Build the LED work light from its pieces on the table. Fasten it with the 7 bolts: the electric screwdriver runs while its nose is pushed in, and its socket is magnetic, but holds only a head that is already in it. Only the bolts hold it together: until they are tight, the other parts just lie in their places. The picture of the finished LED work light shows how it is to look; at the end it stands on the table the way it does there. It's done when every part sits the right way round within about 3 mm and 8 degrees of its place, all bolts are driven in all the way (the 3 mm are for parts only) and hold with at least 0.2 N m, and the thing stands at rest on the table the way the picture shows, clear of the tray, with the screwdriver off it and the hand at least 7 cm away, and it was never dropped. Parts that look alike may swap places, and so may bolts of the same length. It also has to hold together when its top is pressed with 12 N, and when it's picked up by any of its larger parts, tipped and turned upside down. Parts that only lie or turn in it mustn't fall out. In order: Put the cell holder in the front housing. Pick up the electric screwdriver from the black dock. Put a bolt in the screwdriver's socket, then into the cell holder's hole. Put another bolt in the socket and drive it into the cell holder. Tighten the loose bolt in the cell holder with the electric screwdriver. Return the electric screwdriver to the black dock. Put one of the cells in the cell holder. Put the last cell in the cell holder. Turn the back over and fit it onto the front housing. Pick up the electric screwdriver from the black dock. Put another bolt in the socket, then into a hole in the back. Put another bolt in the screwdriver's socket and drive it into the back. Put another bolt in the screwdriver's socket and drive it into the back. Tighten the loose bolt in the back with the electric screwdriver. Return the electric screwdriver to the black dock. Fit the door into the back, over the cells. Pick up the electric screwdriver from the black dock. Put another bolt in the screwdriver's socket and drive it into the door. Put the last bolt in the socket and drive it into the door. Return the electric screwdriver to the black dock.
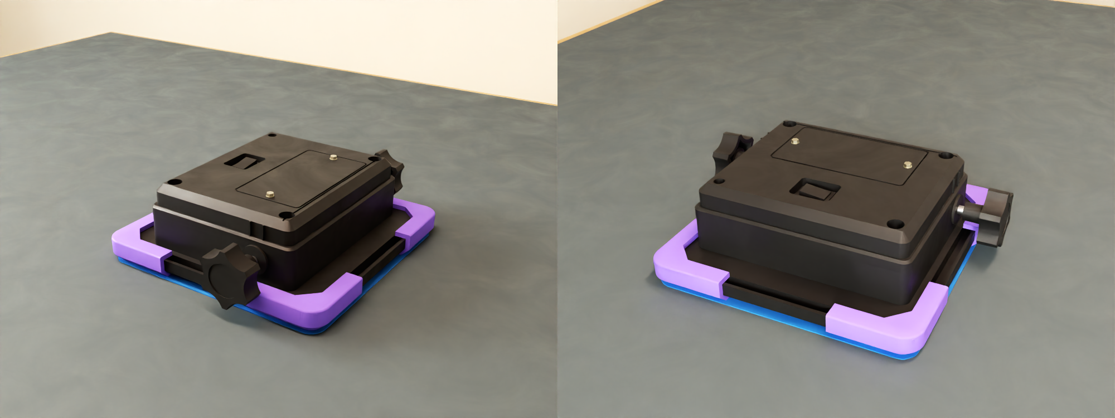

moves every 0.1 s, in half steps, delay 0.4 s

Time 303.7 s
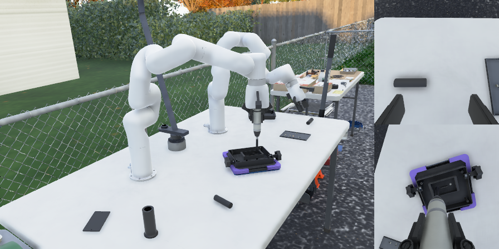C519 R570612582501600499401501515033e465535566 L669643704541586469440500420088e562533708

R424482422 L521548518473498463500
R423480420 L516540516477498468500
R424480422 L511524509484500476500
R421482421498498501500 L503520508489500487500
R418484418 L504506499
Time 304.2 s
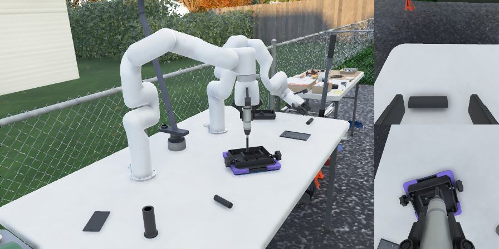C519 R555606568501600499401501514033e448529574 L678652713567554449440499420088e575541719

R417484416
R420484419
R420488425 L498502501500500500500
R422488425e482506523
R424488422
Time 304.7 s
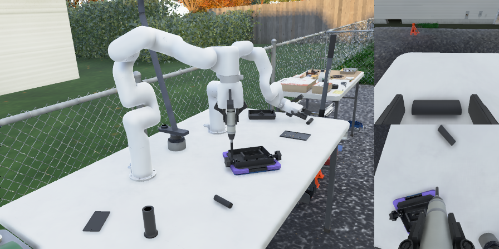C519 R534601547501600499401501513033e434529585 L681658715576534444441500420088e582549728

R424490422
R423492420
R422494418
R425492420
R420492419
